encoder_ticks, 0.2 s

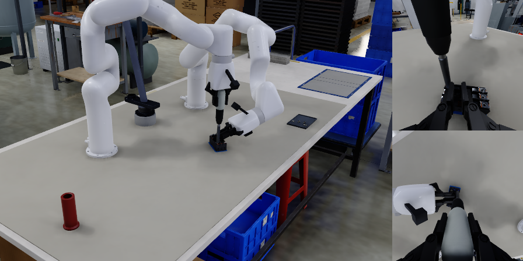R joints 19 0 20 117 -1 63 64, 431 -39 227, 2 -1 -100, -42 -91 0, 36. L joints -6 42 25 113 56 68 -145, 432 3 63, -48 -82 -33, -86 50 0, 13. Camera 1234 -1352 788, -52 75 -41, 82 58 2
2260,2052,2275,3378,2032,2760,2777,36,1974,2522,2336,3328,2685,2827,395,13

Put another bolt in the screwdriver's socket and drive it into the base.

2260,2046,2274,3385,2034,2754,2776,0,1975,2523,2335,3328,2685,2825,395,13
